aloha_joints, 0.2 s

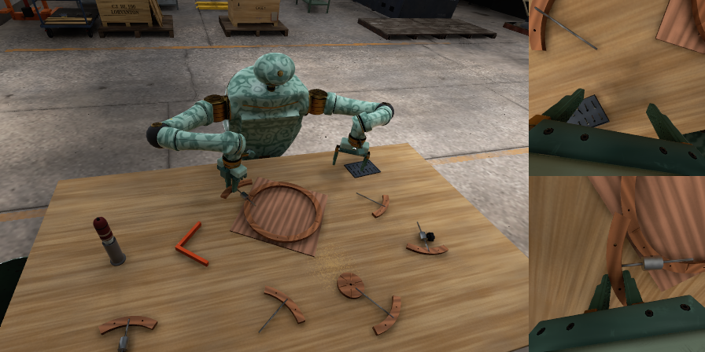R joints 116 52 -85 117 -125 122 -103, 506 -229 845, -1 -3 -100, 81 58 -2, 23. L joints 110 66 -75 124 -128 128 -17, 471 291 856, 0 0 -100, -50 -87 0, 110. Torso joints 119. Base. Camera 1309 -351 1631, -71 22 -66, 24 97 6
[1.927, 1.153, -1.305, 2.167, -2.230, 2.232, -0.290, 1.00, 2.024, 0.914, -1.476, 2.045, -2.190, 2.127, -1.793, 0.21, 0.119, 0.000, 0.000, 0.000]

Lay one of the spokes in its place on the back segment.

[1.926, 1.153, -1.305, 2.167, -2.229, 2.231, -0.290, 1.00, 2.020, 0.830, -1.487, 2.037, -2.164, 2.066, -1.948, 0.00, 0.119, 0.000, 0.000, 0.000]
